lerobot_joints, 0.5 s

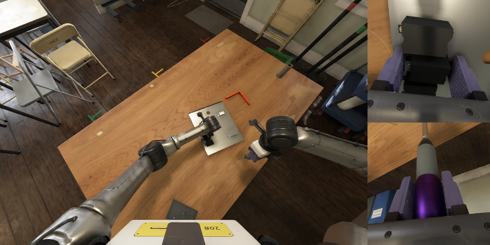R joints 59 71 -73 141 85 -100 48, 275 -302 283, -27 -10 -96, 38 -93 -1, 36. L joints 38 -12 -69 58 26 -84 82, 451 -141 26, 8 3 -100, 33 -94 0, 61. Torso joints 434. Base. Head 0 69. Camera 216 0 797, 36 0 -93, 0 -100 0
{"right_j1.pos": 58.7, "right_j2.pos": 70.7, "right_j3.pos": -73.4, "right_j4.pos": 141.2, "right_j5.pos": 85.2, "right_j6.pos": -100.2, "right_j7.pos": 47.8, "right_grip.pos": 38, "left_j1.pos": 38.1, "left_j2.pos": -11.6, "left_j3.pos": -68.6, "left_j4.pos": 58.0, "left_j5.pos": 26.4, "left_j6.pos": -84.0, "left_j7.pos": 81.8, "left_grip.pos": 65, "t1.pos": 434.1, "forward.pos": 0.0, "left.pos": 0.0, "turn_left.pos": 0.0, "pan.pos": 0.1, "tilt.pos": 68.8}

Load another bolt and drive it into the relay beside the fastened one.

{"right_j1.pos": 58.8, "right_j2.pos": 70.6, "right_j3.pos": -73.4, "right_j4.pos": 141.2, "right_j5.pos": 85.3, "right_j6.pos": -100.6, "right_j7.pos": 47.9, "right_grip.pos": 1, "left_j1.pos": 38.1, "left_j2.pos": -11.6, "left_j3.pos": -68.6, "left_j4.pos": 58.0, "left_j5.pos": 26.4, "left_j6.pos": -83.9, "left_j7.pos": 81.8, "left_grip.pos": 23, "t1.pos": 434.2, "forward.pos": 0.0, "left.pos": 0.0, "turn_left.pos": 0.0, "pan.pos": 0.2, "tilt.pos": 68.8}
